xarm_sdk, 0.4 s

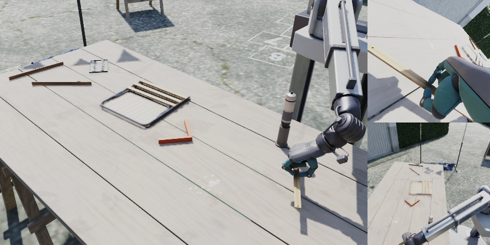R 686 244 60, 0 0 -100, 49 -87 0, 0, tips 17 35 104, 19 61 104, 7 32 72, -8 29 65, -17 31 58. Base. Camera 1575 566 853, -61 -56 -56, -68 73 1
arm.set_servo_cartesian([686.4, 244.4, 60.1, 179.8, 0.1, 29.6])
arm.set_gripper_position(0)
arm.move_thumb(17.5, 34.5, 104.3)
arm.move_index(18.8, 60.8, 104.1)
arm.move_middle(6.9, 32.4, 71.5)
arm.move_ring(-7.7, 29.2, 64.9)
arm.move_little(-16.8, 30.9, 57.6)
base.move(0.0, 0.0, 0.0)

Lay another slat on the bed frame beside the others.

arm.set_servo_cartesian([681.3, 212.1, 71.7, 181.2, 0.4, 46.5])
arm.move_thumb(17.7, 39.5, 101.9)
arm.move_index(19.5, 56.1, 102.0)
arm.move_middle(6.9, 32.4, 71.4)
arm.move_ring(-8.1, 29.7, 64.3)
arm.move_little(-16.2, 31.0, 58.2)
base.move(0.1, 0.1, 0.0)
